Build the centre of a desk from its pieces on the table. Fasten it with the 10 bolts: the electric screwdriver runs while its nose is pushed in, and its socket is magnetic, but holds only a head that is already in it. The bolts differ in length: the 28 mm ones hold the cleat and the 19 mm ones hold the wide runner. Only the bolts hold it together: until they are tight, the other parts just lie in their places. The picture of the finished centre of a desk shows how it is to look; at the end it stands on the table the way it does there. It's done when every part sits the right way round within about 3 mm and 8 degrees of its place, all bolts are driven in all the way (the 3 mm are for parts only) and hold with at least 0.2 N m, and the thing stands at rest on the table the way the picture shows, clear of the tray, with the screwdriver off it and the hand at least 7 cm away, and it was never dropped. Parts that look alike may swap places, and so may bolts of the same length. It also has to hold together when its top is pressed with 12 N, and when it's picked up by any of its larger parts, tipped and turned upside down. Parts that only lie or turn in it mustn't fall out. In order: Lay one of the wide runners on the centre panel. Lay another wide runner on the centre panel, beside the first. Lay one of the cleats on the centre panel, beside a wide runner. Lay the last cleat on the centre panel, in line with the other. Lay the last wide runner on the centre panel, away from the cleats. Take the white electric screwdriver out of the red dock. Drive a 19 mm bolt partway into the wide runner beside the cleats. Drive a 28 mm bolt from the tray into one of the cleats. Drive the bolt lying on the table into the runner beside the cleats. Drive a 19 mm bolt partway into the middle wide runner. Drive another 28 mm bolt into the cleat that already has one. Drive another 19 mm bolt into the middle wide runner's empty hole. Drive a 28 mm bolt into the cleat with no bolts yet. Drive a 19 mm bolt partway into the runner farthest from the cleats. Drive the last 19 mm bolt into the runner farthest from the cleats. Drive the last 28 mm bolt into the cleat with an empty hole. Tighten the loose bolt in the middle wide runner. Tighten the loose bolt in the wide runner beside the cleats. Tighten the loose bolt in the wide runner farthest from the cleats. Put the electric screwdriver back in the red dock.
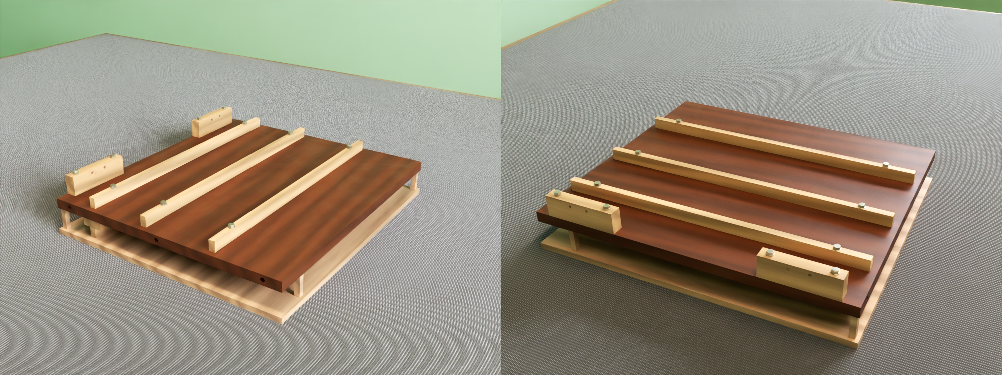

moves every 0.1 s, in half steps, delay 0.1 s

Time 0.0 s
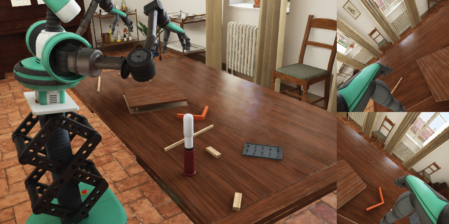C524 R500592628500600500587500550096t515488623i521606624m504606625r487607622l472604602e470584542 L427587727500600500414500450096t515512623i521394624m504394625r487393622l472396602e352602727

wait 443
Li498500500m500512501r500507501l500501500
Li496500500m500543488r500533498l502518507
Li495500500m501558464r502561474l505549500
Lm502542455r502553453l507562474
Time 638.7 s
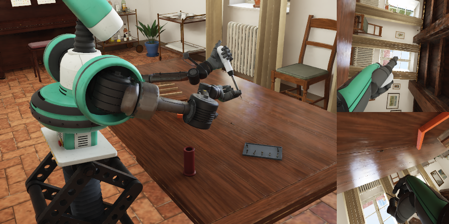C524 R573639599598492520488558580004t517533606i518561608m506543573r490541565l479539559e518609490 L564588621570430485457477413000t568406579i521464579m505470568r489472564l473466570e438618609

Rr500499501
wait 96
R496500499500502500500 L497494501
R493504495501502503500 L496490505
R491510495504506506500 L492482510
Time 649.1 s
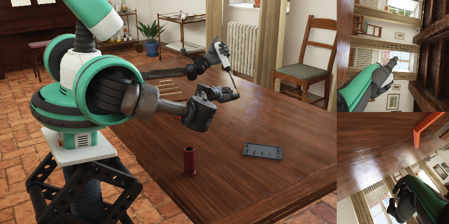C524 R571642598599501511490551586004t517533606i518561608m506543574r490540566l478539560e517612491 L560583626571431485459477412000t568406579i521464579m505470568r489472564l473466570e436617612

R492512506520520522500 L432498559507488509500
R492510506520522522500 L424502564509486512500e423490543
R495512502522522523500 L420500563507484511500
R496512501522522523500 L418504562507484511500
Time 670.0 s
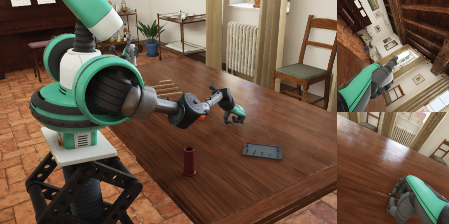C524 R564676599488597521591503541002t517534606i518559608m506543574r490540566l478539560e507615504 L454607715590474534538509408000t568406579i521464579m505470568r489472564l473466570e368585626

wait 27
L500502500
L500506500
L500508500
L498508499
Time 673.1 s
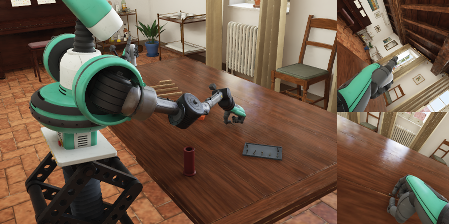C524 R564676599488597521591503541002t517534606i518559608m506543574r490540566l478539560e507615504 L454607715590475534538509408000t568406579i521464579m505470568r489472564l473466570e368585626

L498508499
L500508500
L500510500
L500510500
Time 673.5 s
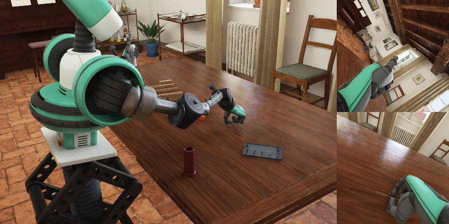C524 R564676598488597521591503541002t517534606i518559608m506543574r490540566l478539560e507615504 L454607715590475534538509408000t568406579i521464579m505470568r489472564l473466570e368585626

hold
hold
hold
hold
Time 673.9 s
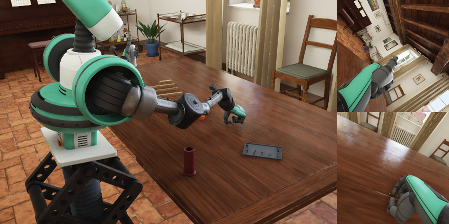C524 R564676598488597521591503541002t517534606i518559608m506543574r490540566l478539560e507615504 L454608715590475534538509408000t568406579i521464579m505470568r489472564l473466570e368586626

hold
hold
L498510499
hold
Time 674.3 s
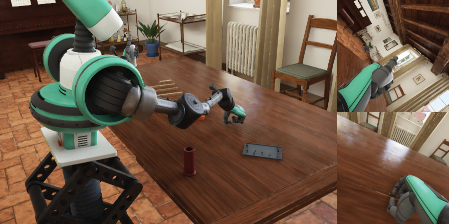C524 R563676598488597521591503541002t517534606i518559608m506543574r490540566l478539560e507615504 L454608715590475534538509408000t568406579i521464579m505470568r489472564l473466570e368586626

L500510500
L500512500
hold
hold
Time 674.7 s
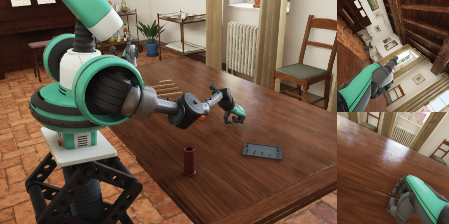C524 R564676598488597521591503541002t517534606i518559608m506543574r490540566l478539560e507615504 L454608715590475534538509408000t568406579i521464579m505470568r489472564l473466570e369586626

hold
hold
L499512502
hold
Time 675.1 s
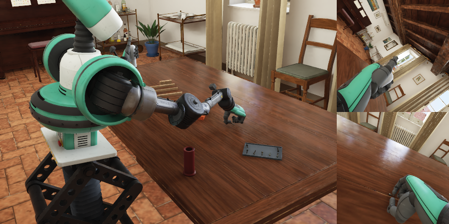C524 R564676598488597521591503541002t517534606i518559608m506543574r490540566l478539560e507615504 L454608715590475534538509408000t568406579i521464579m505470568r489472564l473466570e369586626

hold
hold
hold
hold
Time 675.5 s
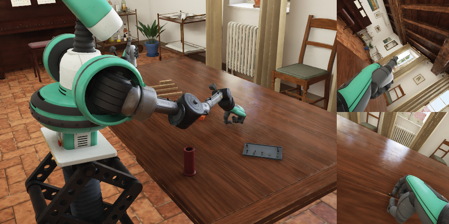C524 R564676598488597521591503541002t517534606i518559608m506543574r490540566l478539560e507615504 L454608715590475535538509408000t568406579i521464579m505470568r489472564l473466570e369586626

L498512499
hold
hold
hold
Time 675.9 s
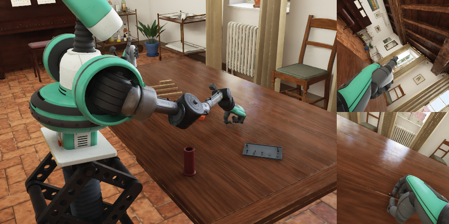C524 R564676598488597521591503541002t517534606i518559608m506543574r490540566l478539560e507615504 L454608715590475535538509408000t569406579i521464579m505470568r489472564l473466570e369586626

hold
L500512500
hold
hold
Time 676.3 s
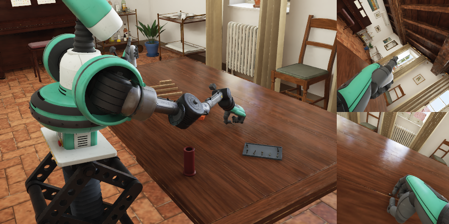C524 R564676598488597521591503541002t517534606i518559608m506543574r490540566l478539560e507615504 L454609715590475535538509408000t569406579i521464579m505470568r489472564l473466570e369586626

hold
hold
L500512500
hold
